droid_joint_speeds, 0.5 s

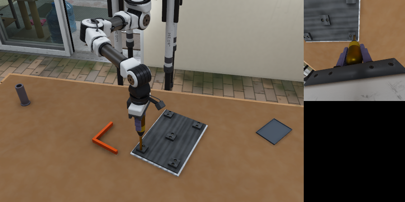R joints 25 102 -96 76 -77 87 -32, 832 134 935, 0 0 -100, 99 -13 0, 35. Torso joints 620. Base. Camera 1552 299 1671, -75 -13 -64, -17 98 1

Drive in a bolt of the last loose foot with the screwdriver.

[0.00, 0.00, 0.00, 0.00, 0.00, 0.00, 0.00, 0.99, 0.000, 0.000, 0.000, 0.000]
